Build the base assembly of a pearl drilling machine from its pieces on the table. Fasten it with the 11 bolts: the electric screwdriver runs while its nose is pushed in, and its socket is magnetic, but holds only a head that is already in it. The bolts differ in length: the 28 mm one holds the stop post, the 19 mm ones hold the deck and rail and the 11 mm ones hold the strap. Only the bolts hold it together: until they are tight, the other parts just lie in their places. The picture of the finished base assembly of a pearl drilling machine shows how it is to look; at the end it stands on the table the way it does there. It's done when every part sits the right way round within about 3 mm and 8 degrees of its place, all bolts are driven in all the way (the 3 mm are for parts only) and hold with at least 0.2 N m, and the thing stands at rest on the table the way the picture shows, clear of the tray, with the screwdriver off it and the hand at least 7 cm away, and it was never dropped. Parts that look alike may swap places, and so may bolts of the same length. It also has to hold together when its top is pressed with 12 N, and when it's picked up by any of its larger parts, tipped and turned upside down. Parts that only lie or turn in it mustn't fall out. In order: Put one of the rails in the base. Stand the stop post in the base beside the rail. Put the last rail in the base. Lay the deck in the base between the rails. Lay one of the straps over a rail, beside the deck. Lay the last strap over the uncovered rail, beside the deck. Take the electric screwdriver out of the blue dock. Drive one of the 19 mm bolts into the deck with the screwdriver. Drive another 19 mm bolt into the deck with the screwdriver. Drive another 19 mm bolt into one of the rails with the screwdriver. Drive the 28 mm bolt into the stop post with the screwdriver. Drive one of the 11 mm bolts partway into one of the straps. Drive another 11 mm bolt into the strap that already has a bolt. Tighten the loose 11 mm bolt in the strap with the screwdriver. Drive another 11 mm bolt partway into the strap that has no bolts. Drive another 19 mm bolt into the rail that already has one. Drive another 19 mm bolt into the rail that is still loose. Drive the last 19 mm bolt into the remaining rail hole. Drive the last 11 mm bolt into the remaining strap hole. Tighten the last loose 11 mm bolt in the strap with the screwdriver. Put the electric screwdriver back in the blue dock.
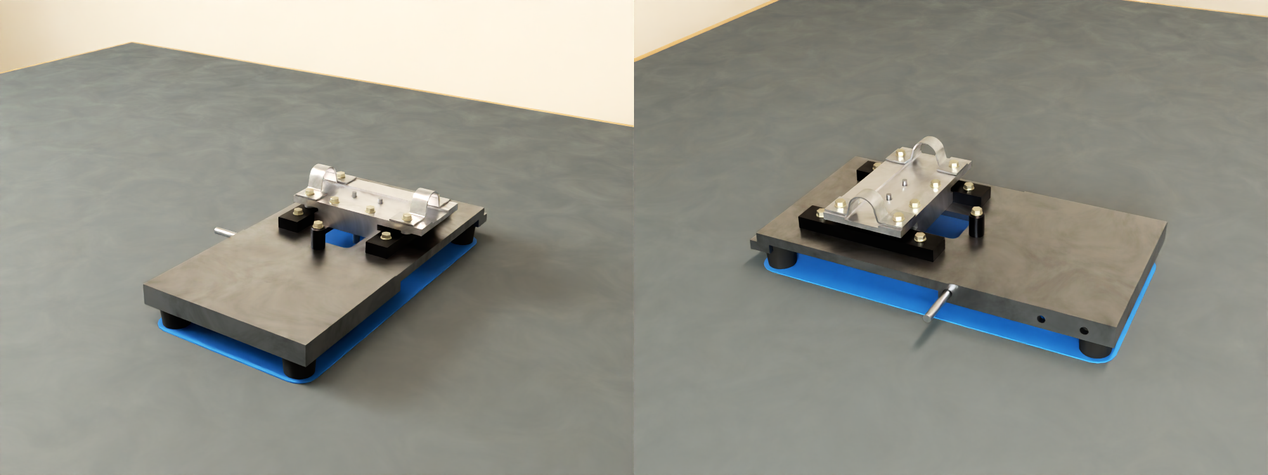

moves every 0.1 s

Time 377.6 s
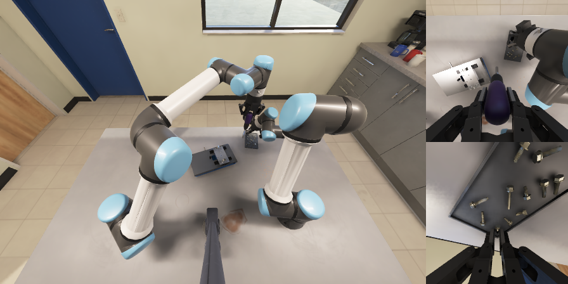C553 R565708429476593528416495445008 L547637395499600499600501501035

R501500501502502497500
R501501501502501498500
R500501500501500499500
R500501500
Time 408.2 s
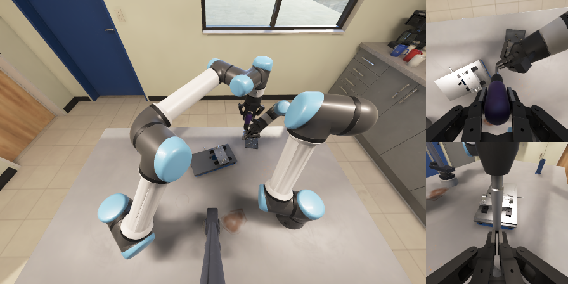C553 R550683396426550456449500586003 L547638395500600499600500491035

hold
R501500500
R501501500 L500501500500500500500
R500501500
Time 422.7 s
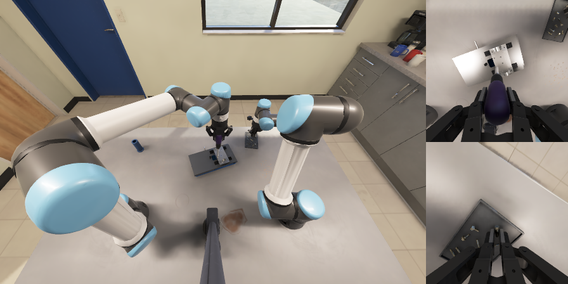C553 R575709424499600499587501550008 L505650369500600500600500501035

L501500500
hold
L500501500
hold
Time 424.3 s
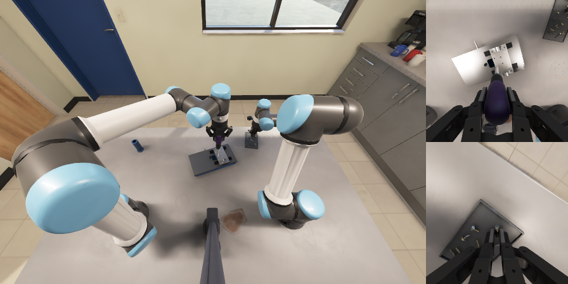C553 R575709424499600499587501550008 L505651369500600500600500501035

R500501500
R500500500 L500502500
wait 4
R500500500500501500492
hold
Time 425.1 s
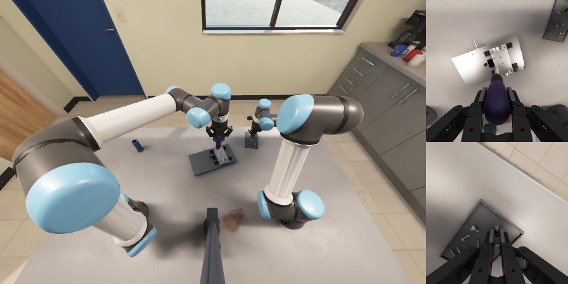C553 R575709424499600499587501549003 L505651369500600500600500501035

hold
hold
hold
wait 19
R500500500500499500500
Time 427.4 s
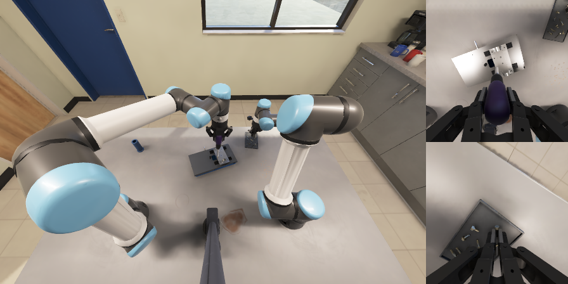C553 R575709424499600499587501549003 L505651369500600500600500501035

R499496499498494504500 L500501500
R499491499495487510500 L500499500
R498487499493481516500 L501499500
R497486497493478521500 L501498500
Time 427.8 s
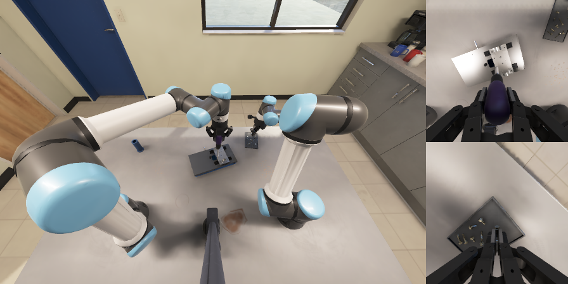C553 R574705423483598490572519567003 L505651369500600500600500501035

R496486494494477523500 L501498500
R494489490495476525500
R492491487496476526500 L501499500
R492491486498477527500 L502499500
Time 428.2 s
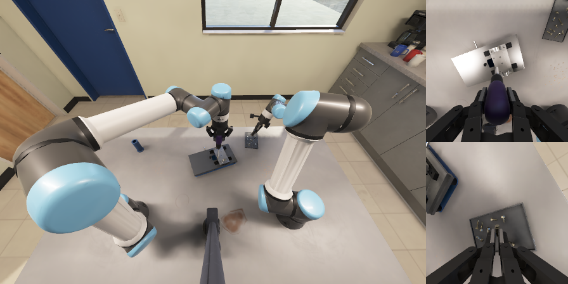C553 R571700419455586474532542585005 L506651369500600500600500501035

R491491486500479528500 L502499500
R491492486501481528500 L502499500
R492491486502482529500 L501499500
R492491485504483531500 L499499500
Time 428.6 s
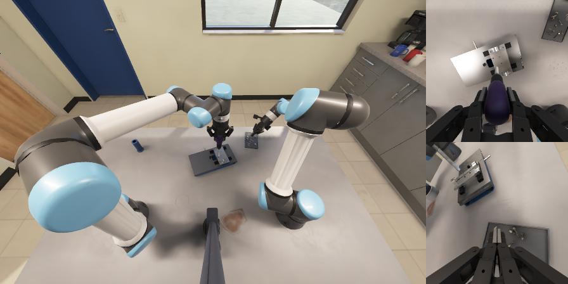C553 R567696412433563461488543589000 L506651369500600500600500501035

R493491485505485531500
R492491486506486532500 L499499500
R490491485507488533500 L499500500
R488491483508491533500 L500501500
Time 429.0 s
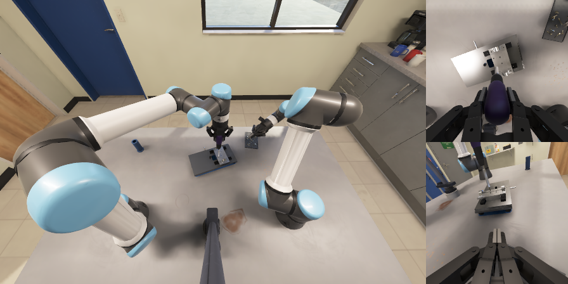C553 R563691406418533452456519588000 L506651369500600500600500501035

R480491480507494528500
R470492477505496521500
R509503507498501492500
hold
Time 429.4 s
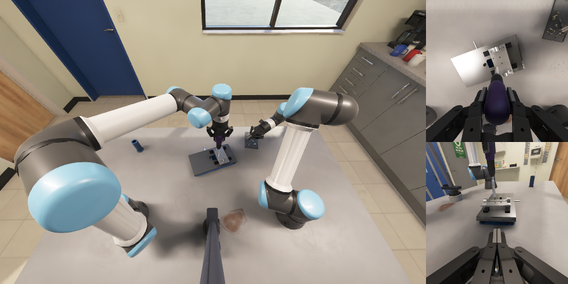C553 R562690405417527452453511587000 L506651369500600500600500501035

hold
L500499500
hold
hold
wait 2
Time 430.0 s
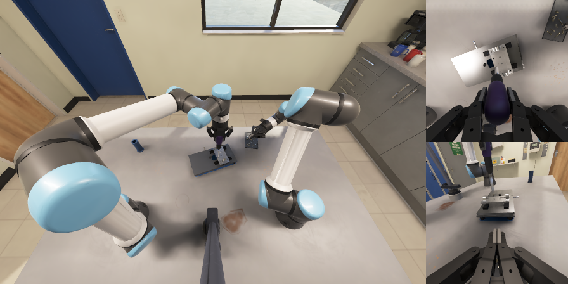C553 R562691404417527451453513587000 L506651369500600500600500501035

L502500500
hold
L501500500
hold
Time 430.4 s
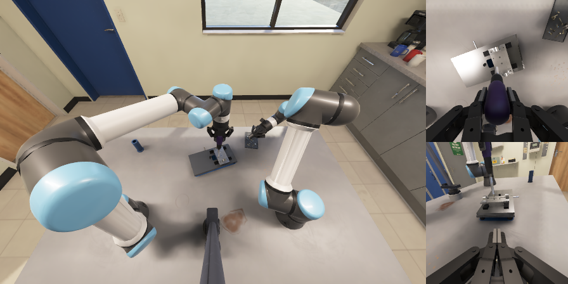C553 R562691404417527451453513587000 L506652369499600500600501501035

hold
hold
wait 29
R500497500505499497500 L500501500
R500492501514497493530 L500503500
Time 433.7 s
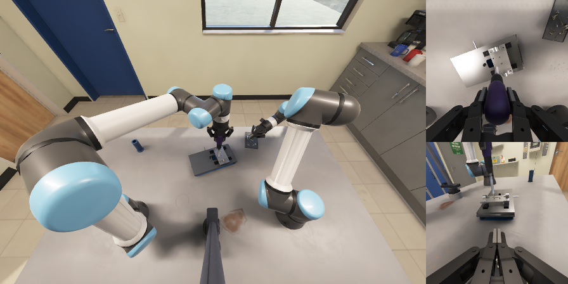C553 R562691404418530451452511587000 L506652369500600500600500501035

R502491504522494489500 L500505500
R505495508526492487500 L500506500
R507497512528490485500 L499506500
R509498515528488483500 L499505500
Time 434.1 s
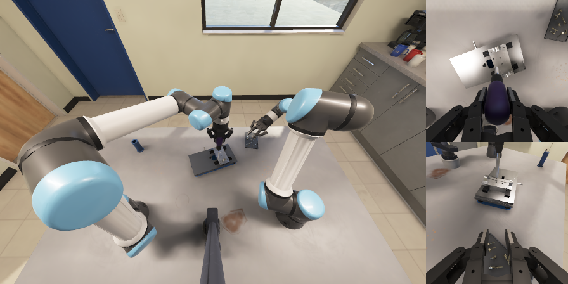C553 R564688408432561459442489581030 L506654369499600500600501501035

R509500516526486483500 L500505500
R510501517525485482500 L500505500
R510500517524484481500
R510499517523483480500 L500504500
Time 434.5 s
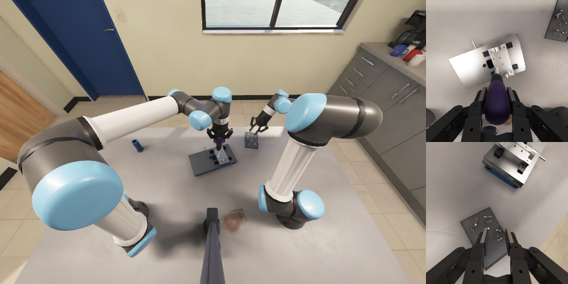C553 R568688415459587475422480559030 L506655369500600500600500501035

R510500516521482479500
R509500516519482478500 L500504500
R508500513515485481500
R506500511511488485500 L500504500
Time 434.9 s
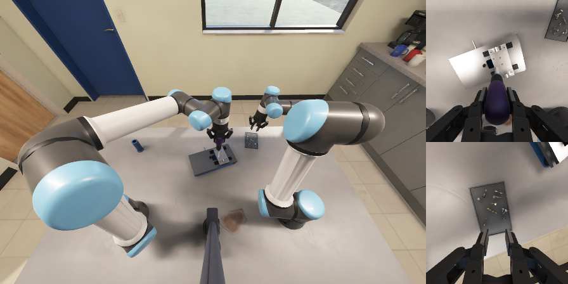C553 R572688422490599494406493532030 L506655369500600500600500501035

R504500507506492490500
L500504500
hold
L500504500
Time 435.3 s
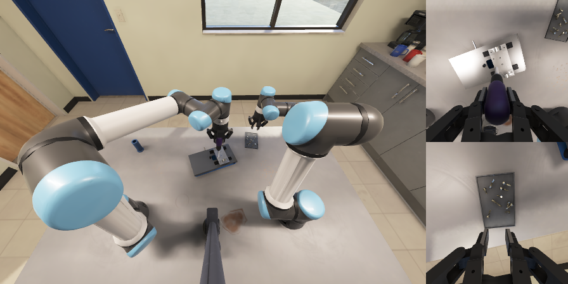C553 R573688423499600499403499525030 L506655369500600500600500501035

hold
L500504500
hold
hold
